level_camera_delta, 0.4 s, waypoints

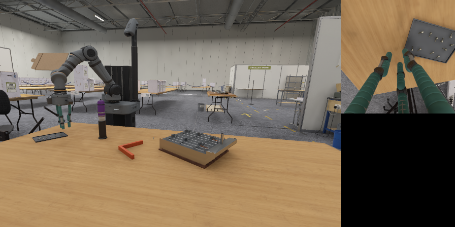R -656 285 980, 0 100 1, 25 1 -97, 34. Base. Camera 1086, 0 19 98, 100 -2 0

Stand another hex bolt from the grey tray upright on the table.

R487502429498500500500
